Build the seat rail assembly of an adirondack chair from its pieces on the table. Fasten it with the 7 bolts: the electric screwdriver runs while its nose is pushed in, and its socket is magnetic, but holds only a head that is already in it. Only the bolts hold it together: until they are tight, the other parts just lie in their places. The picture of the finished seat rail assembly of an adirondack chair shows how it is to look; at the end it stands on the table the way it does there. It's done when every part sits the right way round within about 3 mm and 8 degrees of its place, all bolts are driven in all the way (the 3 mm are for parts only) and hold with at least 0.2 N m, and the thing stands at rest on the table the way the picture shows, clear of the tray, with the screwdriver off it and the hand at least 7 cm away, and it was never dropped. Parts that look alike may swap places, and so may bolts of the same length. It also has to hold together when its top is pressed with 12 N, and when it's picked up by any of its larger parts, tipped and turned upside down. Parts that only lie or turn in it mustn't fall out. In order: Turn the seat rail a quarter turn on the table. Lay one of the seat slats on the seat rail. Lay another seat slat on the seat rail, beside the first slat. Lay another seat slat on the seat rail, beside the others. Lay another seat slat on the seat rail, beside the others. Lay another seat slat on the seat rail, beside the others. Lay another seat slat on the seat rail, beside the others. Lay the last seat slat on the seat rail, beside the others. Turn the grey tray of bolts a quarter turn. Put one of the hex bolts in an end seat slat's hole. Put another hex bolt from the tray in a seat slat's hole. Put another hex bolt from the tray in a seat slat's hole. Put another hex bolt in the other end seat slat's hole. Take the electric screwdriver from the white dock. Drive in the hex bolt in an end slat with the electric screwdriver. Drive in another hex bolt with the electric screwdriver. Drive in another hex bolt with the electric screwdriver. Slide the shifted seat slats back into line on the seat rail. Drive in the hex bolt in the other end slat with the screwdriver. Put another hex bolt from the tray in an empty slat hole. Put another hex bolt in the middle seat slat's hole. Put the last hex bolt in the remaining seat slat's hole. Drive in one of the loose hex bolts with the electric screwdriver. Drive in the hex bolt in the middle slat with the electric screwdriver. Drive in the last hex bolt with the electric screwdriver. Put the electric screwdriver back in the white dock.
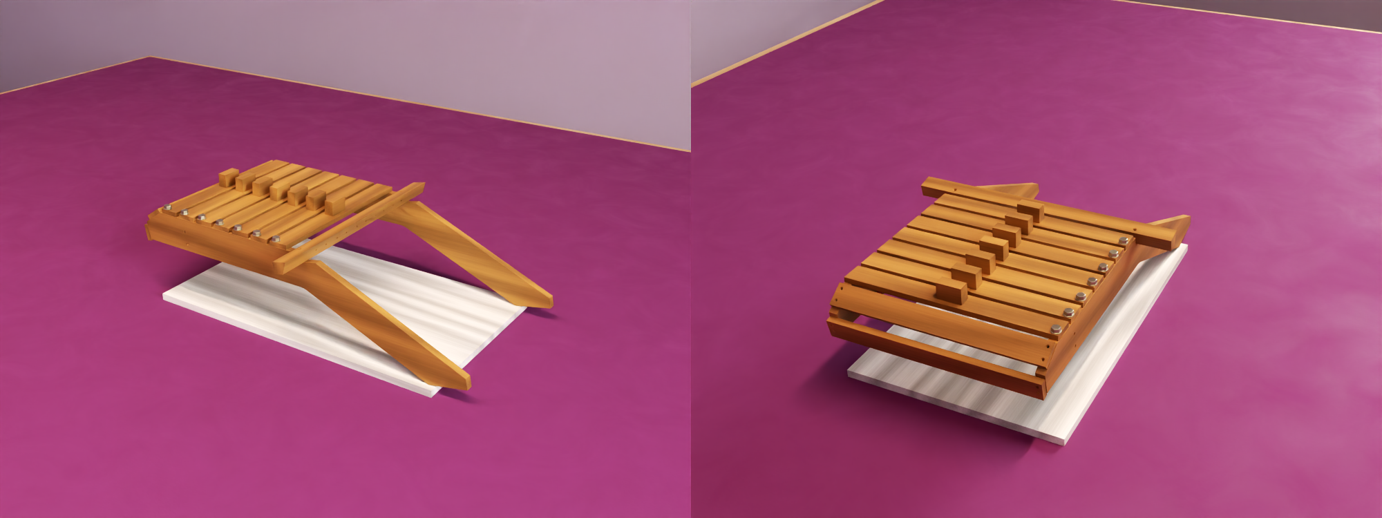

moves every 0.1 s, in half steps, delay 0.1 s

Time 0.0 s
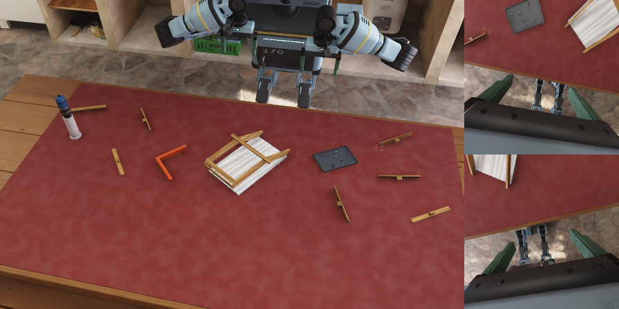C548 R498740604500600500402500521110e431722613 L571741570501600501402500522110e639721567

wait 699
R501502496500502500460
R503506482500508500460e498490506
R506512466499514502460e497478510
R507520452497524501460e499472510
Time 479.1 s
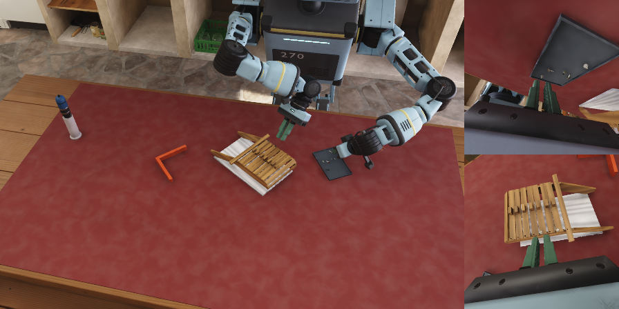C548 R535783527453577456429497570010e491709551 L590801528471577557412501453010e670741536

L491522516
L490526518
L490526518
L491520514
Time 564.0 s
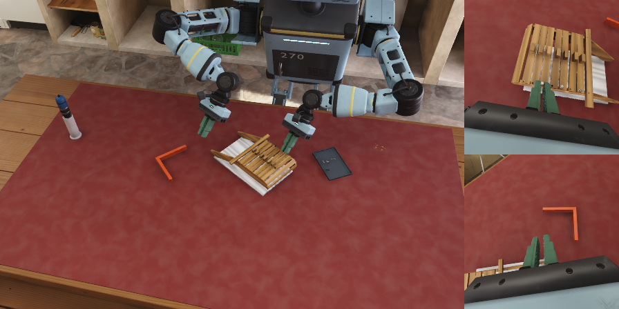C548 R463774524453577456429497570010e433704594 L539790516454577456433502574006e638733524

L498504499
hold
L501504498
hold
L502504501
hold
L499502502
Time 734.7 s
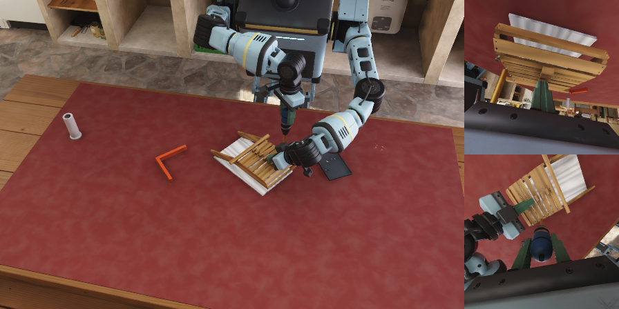C548 R538749516500600499454501589036e475689559 L524785505450569553427500431000e607734528

R499510497
hold
hold
hold
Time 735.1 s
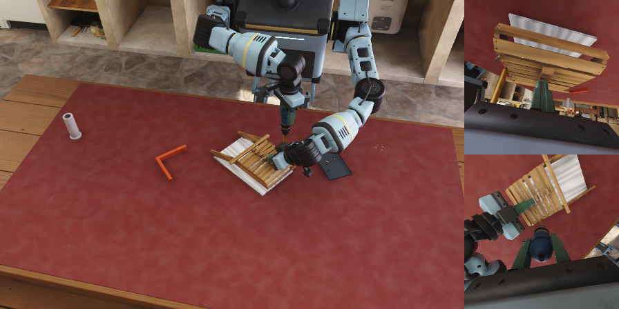C548 R538750516500600499454500589036e474689559 L524785505450569553427500431000e607734528

hold
hold
hold
hold
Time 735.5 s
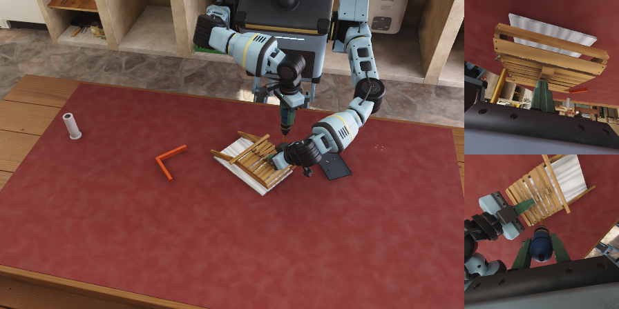C548 R538750516500600499454500589036e474689559 L524785505450569553427500431000e607734528

hold
hold
hold
hold
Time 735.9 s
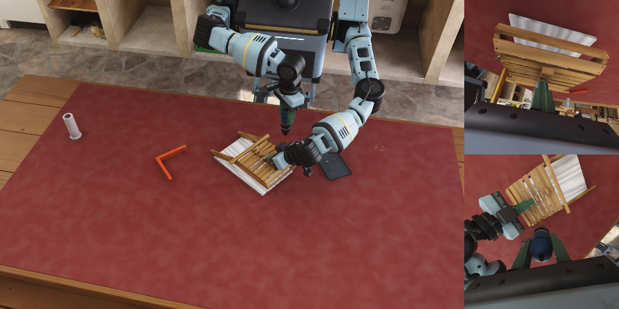C548 R538750516500600499454500589036e474689559 L524785505450569553427500431000e607734528

hold
hold
hold
hold
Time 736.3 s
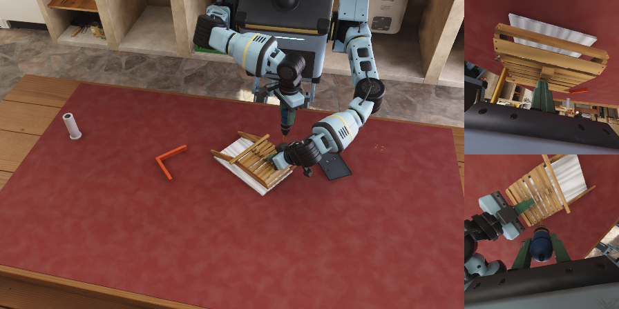C548 R538750516500600499454500589036e474689559 L524785505450569553427500431000e607734528

hold
hold
hold
hold
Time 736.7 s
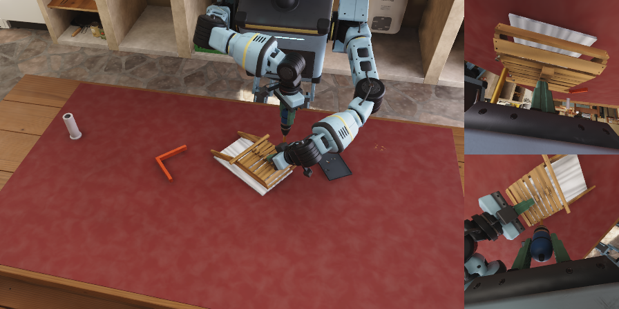C548 R538750516500600499454500589036e474689559 L524785505450569553427500431000e607734528

hold
hold
hold
hold
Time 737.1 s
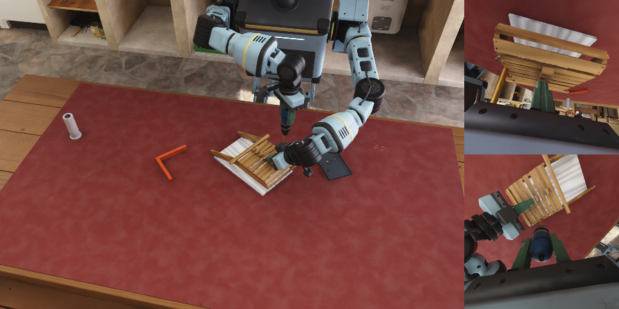C548 R538750516500600499454500589036e474689559 L524785505450569553427500431000e607734528

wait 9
L501522503
L499522504
L499522504
L499522504
hold
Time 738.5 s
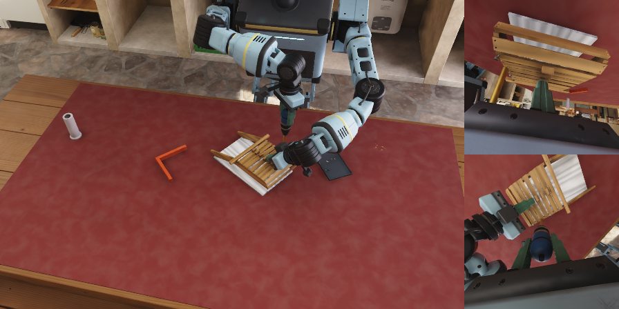C548 R538750516500600499454500589036e474689559 L524785505450569553427500431000e607734528

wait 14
L501522503
L499522504
hold
L501522504
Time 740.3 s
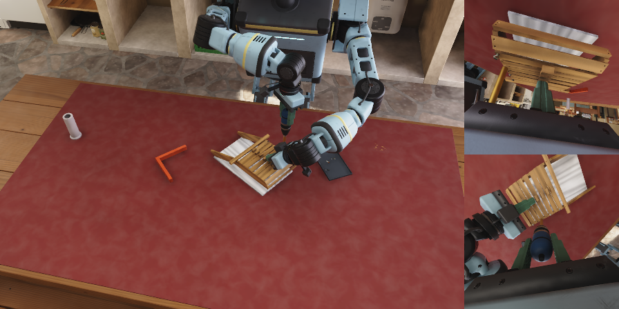C548 R538750516500600499454500589036e474689559 L523785505450569553427500431000e607734528

hold
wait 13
L501522503
hold
L499522504
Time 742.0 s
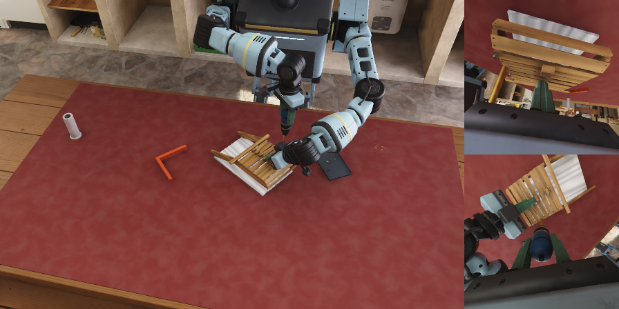C548 R538750516500600499454500589036e474689559 L523785506450569553427500431000e607734528

L498522506
hold
hold
hold
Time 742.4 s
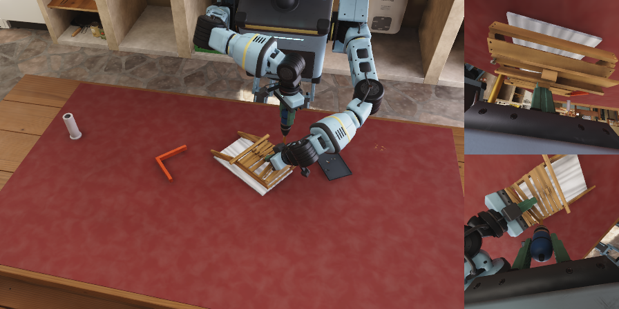C548 R538750516500600500454500589036e474689559 L523788506451570552427501431000e607735528

hold
hold
hold
hold
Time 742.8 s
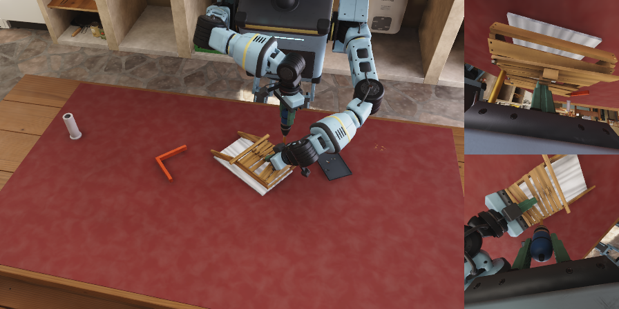C548 R538750516500600500454500589036e474689559 L523788506451570552427501431000e607735528

hold
hold
hold
hold
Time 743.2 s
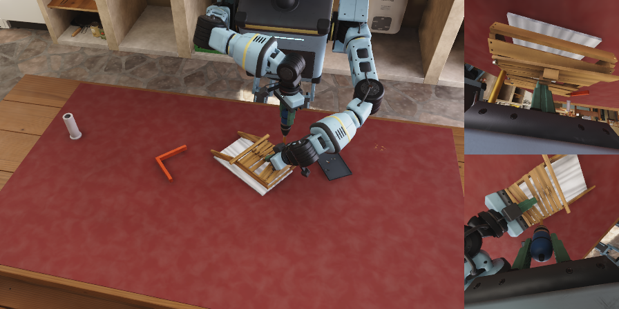C548 R538750516500600500454500589036e474689559 L523788506451570552427501431000e607735528

hold
hold
hold
hold
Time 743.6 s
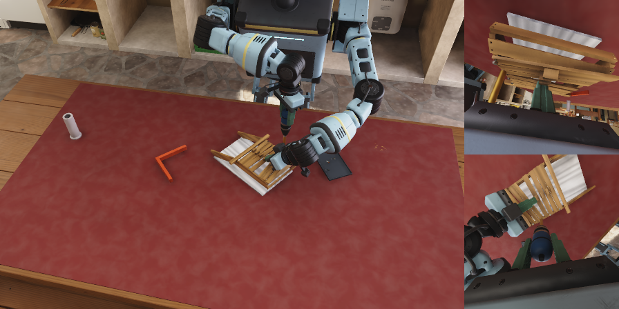C548 R538750516500600500454500589036e474689559 L523788506451570552427501431000e607735528

hold
L497500501
L495500503
L495500503
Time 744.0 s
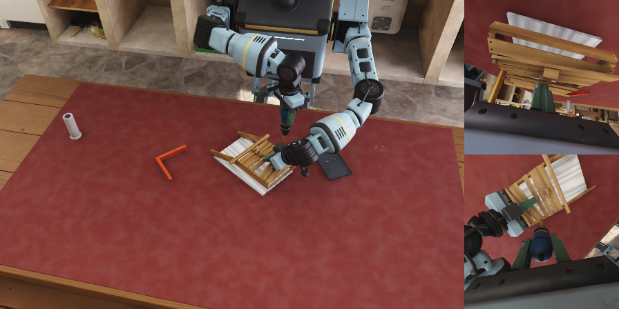C548 R538750516500600500454500589036e474689559 L522788507451570552427501431000e607735528

L497500503
hold
L497502501
L497502503
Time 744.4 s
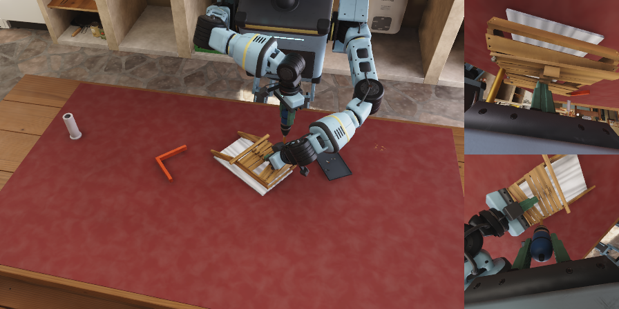C548 R538750516500600500454500589036e474689559 L522788507451570552427501431000e606735528

L497502503
L497502501
L497502501
L497504503
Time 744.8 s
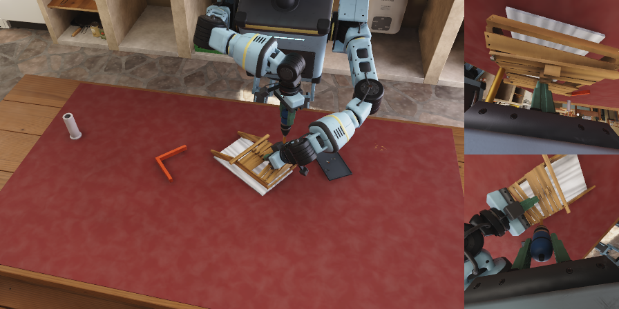C548 R538750516500600500454500589036e474689559 L521788508451570552427501431000e606735528

L496504505
L496504505
L494504506
L494506506
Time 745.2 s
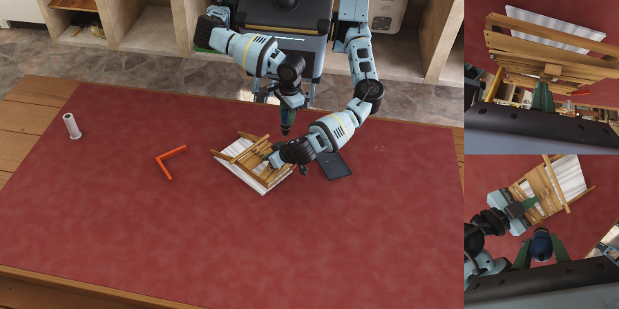C548 R538750516500600500454500589036e474689559 L521788508451570552428500431000e606735528

L494506506
hold
hold
hold
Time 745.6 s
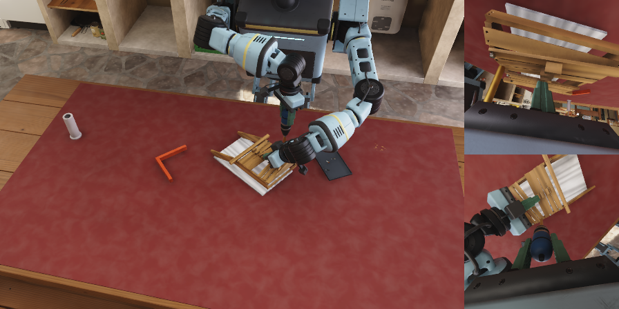C548 R538750516500600500454500589036e474689559 L521787508451570552427500431000e606735528

hold
hold
hold
hold
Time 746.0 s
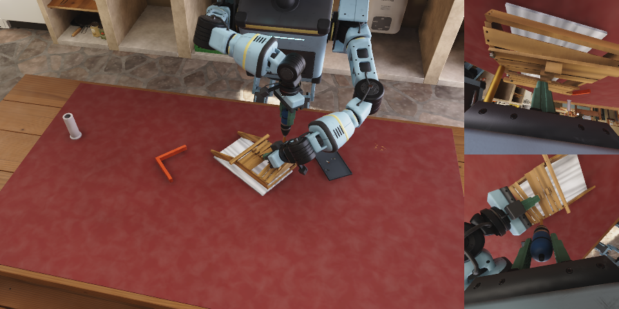C548 R538750516500600500454500589036e474689559 L521787508451570552427500431000e606735528

hold
hold
hold
hold
hold
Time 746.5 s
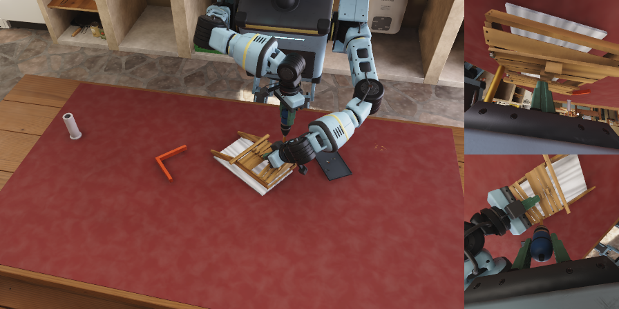C548 R538750516500600500453500588036e474689559 L521787508451570552427501431000e606735528

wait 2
L497508503
L499508502
hold
L500508500
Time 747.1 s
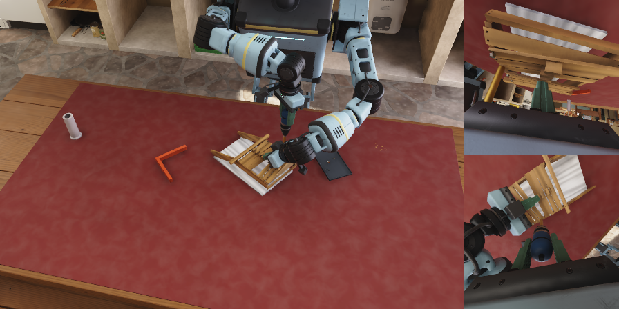C548 R538750516500600500454500589036e474689559 L521787508451569552427501431000e606735528

L500506500
L500506500e498494499
hold
hold
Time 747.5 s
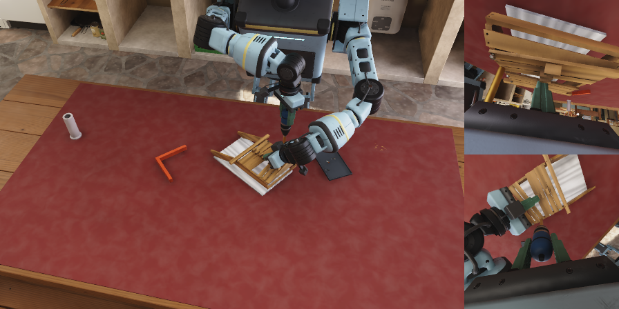C548 R538750516500600500453500588036e474689559 L521788508451570552427501431000e606735528

hold
hold
hold
R500508500
R500510500
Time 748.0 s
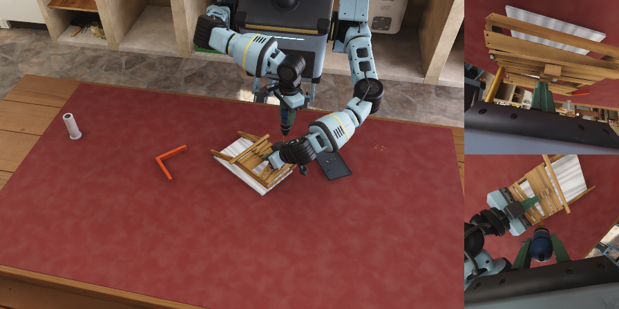C548 R538750516500600500454500589036e474689559 L521788508451570552428501431000e606734528

R500510500
R500510500
R500510500
R500510500
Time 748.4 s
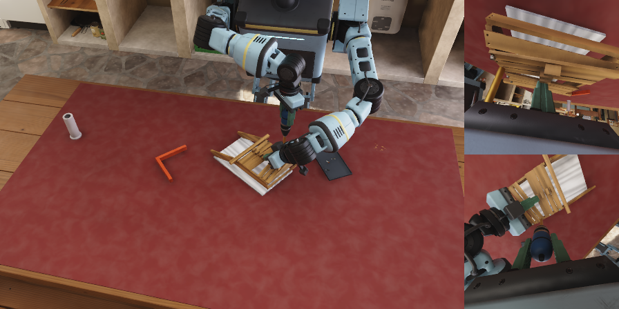C548 R538750516500600500454500589036e474690559 L521788508451570552428501431000e606734528

hold
hold
hold
hold
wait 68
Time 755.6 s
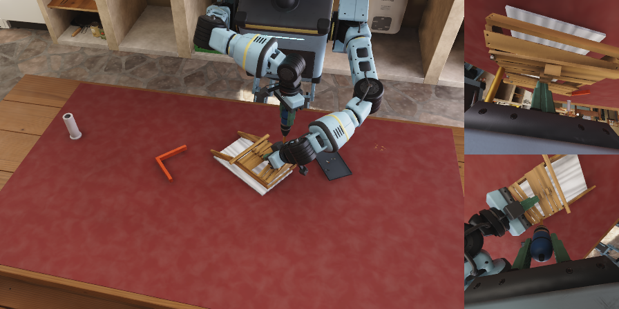C548 R538751516500600500454500589036e475690559 L521788508451570552427501431000e606734528

hold
hold
hold
hold
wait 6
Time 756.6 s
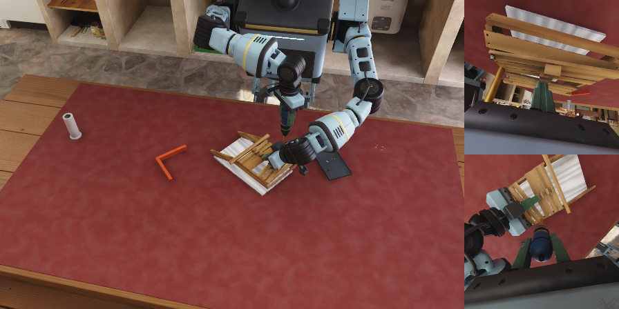C548 R538751516500600500454500589036e475690559 L521788508451570552428501431000e606734528

hold
hold
hold
hold
hold
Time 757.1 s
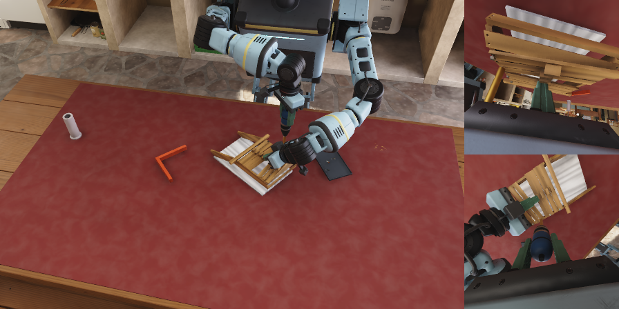C548 R538751516500600500454500589036e475690559 L521788508451570552427501431000e606734528

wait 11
L497494501
L495482503
L496480501
hold
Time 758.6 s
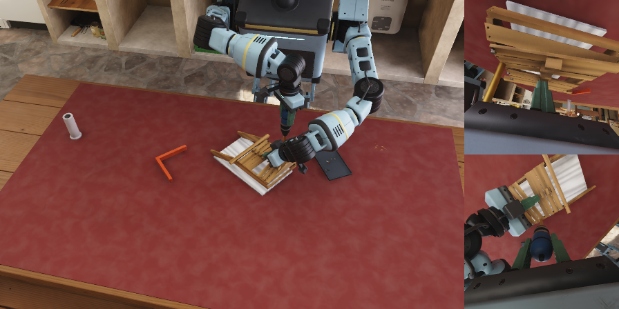C548 R538751516500600500454500589036e474690559 L520785508451570552427501431000e606733527

hold
hold
hold
hold
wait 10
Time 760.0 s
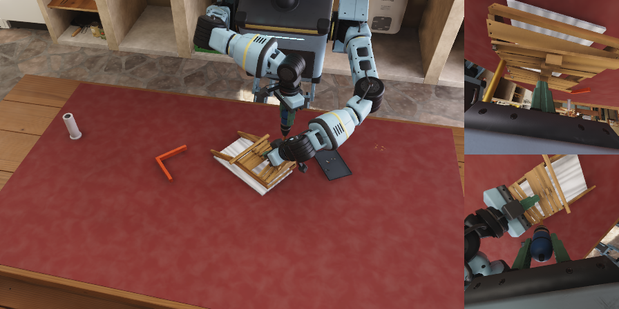C548 R538751516500600500454500589036e474690559 L520785508451570552427501431000e606733527

hold
hold
hold
hold
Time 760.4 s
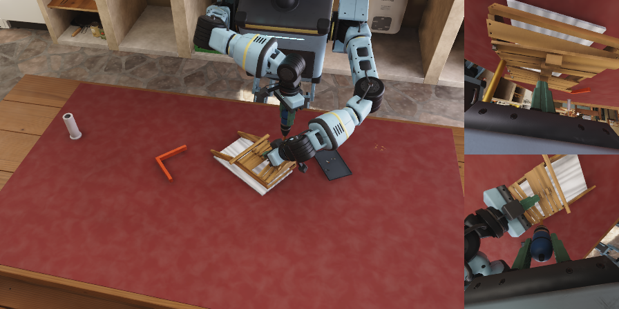C548 R538751516500600500454500589036e474690559 L520785508451570552427501431000e606733527

hold
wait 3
L501496498
L501486496
L507476492
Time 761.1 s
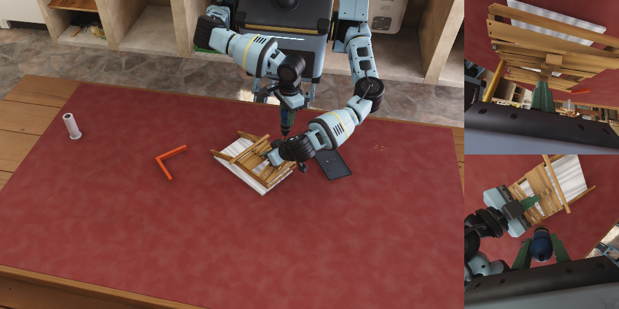C548 R538751516500600500454500589036e474690559 L520785508451570552427501431000e606733527

L517472480
L523476472500500500530
L522498477
L514516488
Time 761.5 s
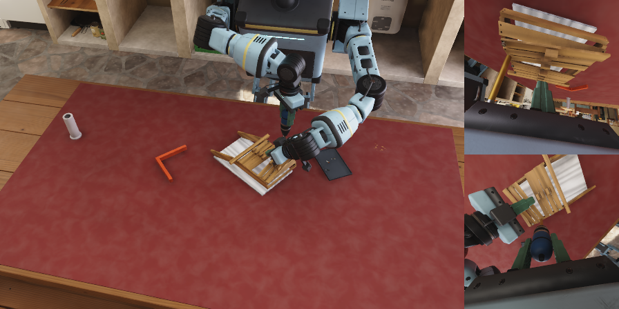C548 R538751516500600500454500589036e474690559 L523779504451570552427500431000e607730527

L506516495
hold
hold
hold
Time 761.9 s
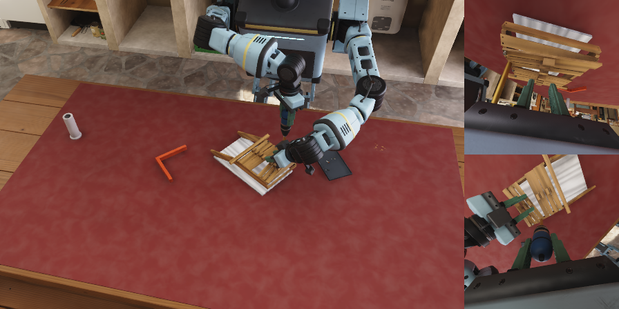C548 R538751516500600500454500589036e475690559 L525781503451570552427501431030e607731527

hold
hold
hold
hold
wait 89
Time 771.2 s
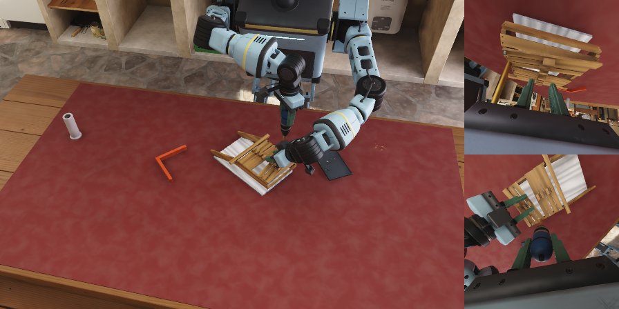C548 R538751516500600500454500589036e474690559 L525781503451570552427501431030e607731527

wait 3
L501508498
L501518498
L501522498
L501520498
L501518498
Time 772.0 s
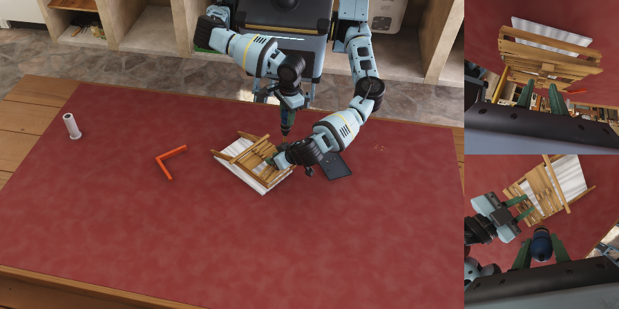C548 R538751516500600500454500589036e474690559 L525784503451570552427501431030e607733527

L500516500
L500510500
hold
hold
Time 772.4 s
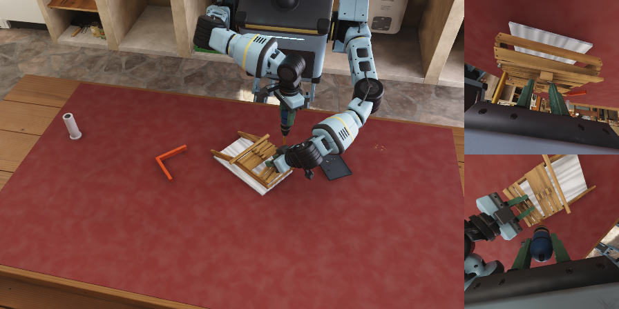C548 R538751516500600500454500589036e474690559 L525787503451570552427500431030e606734528

L500502500500500500480
hold
hold
hold
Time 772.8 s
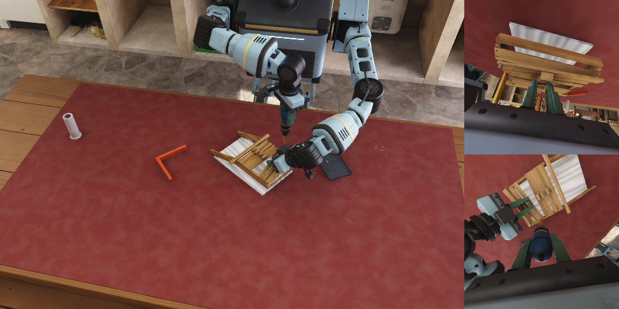C548 R538751516500600500454500589036e475690559 L525787503451570552427501431017e606734528

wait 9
L498500499
L497500501
L497500503
L496500505
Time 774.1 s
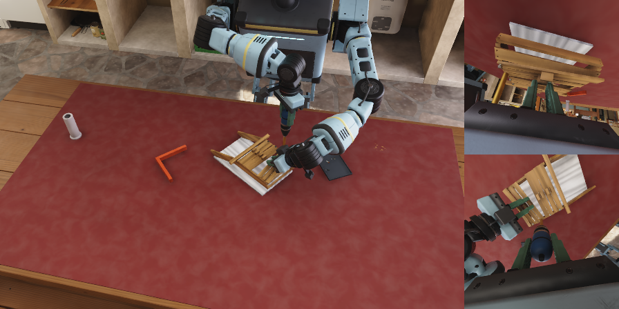C548 R538751516500600500454500589036e475690559 L525787503451570552428501431017e606734528

L494500505
L494502506
L493502508
L491502510
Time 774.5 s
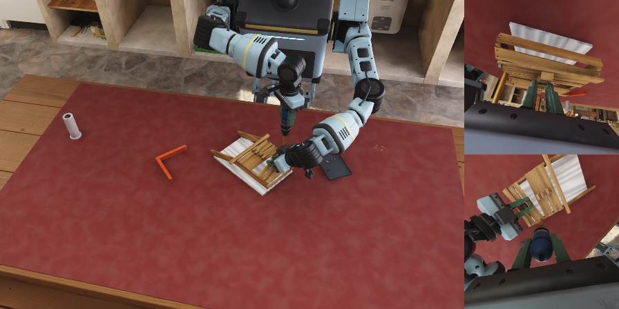C548 R538751516499600500454500589036e475690559 L525787503451570551428500431017e607734528

hold
L490502512
hold
L490502514
L487502515
hold
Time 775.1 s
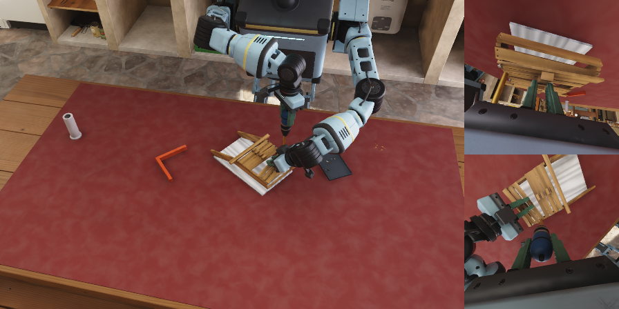C548 R538751516499600500454499589036e475690559 L525787503451571551428500430017e607734528

L490502512
L490502512
L488502513
hold
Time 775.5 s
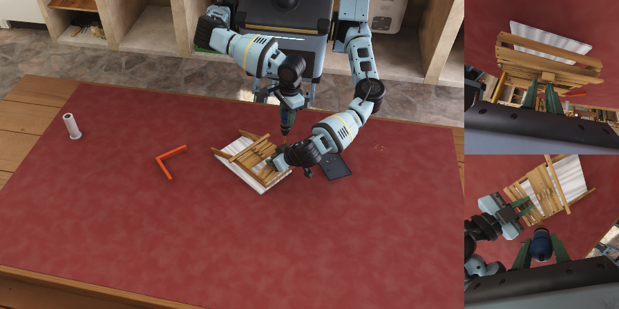C548 R538751516499600501454499589036e475690559 L525787504451571551428500430017e607734528

L487502515
hold
L488502513
hold
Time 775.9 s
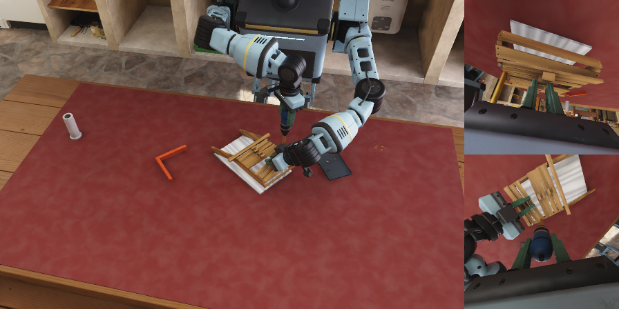C548 R538751516499600501454498589036e475690559 L524787504451571551428501431017e607734528

hold
hold
L494502506
L496502505
hold
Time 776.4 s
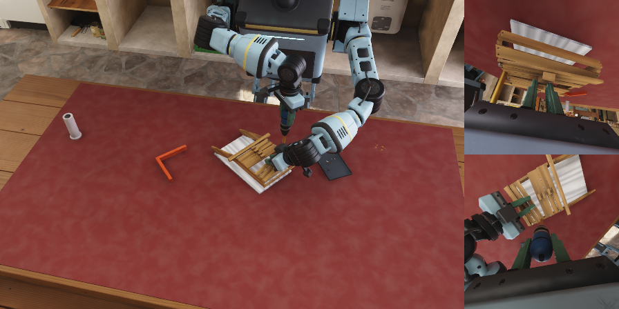C548 R538751517499600501454498589036e475690559 L524787505451570551428501431017e607734528

hold
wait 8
L496502505501502503515
L496502505501502503510
L497502501
